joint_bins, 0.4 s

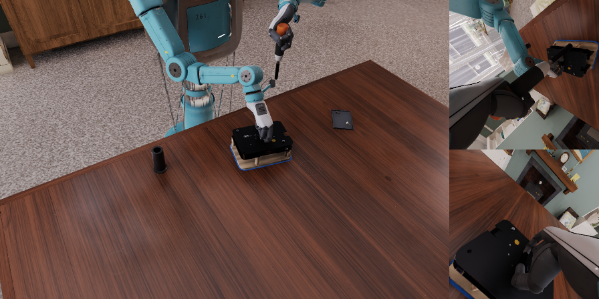R joints 43 -4 -28 72 -12 -79 44, 611 -92 835, 1 0 -100, 96 -28 1, 13, tips 17 27 107, 18 65 109, 7 45 63. L joints 74 40 -61 121 47 -48 -58, 550 44 1122, 95 -16 -27, 23 94 24, 0, tips 37 -65 102, 20 -34 73, 5 -34 72. Torso joints 308. Base. Camera 1274 -716 1698, -57 40 -72, 57 82 0

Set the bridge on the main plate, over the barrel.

128 128 127 127 128 129 129 32 127 113 135 125 144 137 128 128 128 128 128 128 128 128 128 128 0 128 129 128 127 127 129 128 128 128 128 128 128 128
